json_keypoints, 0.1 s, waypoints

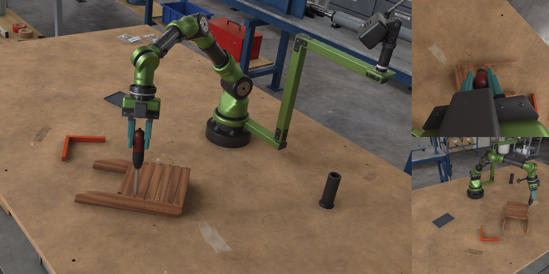R 523 190 990, 18 23 -96, 79 -61 0, 31. Camera 1159 1131 1696, -59 -63 -51, -77 62 11
{"arm": {"points": [501.2, 162.8, 1104.5, 502.3, 205.5, 989.5, 542.7, 174.2, 989.6]}}

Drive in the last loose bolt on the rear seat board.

{"arm": {"points": [501.9, 161.7, 1098.0, 514.9, 196.0, 983.3, 530.8, 183.9, 983.2]}}
